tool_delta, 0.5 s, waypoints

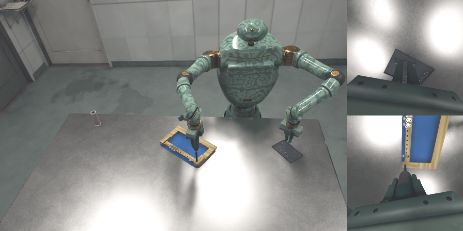R -1 1088 993, -1 100 0, 45 0 89, 35. L 533 1234 1095, 1 100 0, 70 -1 -71, 11. Base. Camera 1282, -7 66 74, 99 11 0

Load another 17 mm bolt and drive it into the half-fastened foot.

R500501507499501500490 L500500500 B500500500
